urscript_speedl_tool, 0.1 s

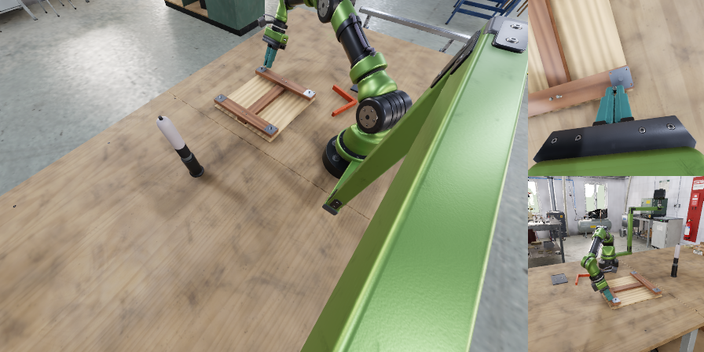R 18 473 828, -31 90 -30, -70 0 72, 6. Camera 527, 0 88 47, 100 0 0

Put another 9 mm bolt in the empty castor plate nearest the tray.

speedl(in_tool([0.001, 0.002, 0.009, 0.00, 0.00, 0.00]), a=5)
rq_move(255)
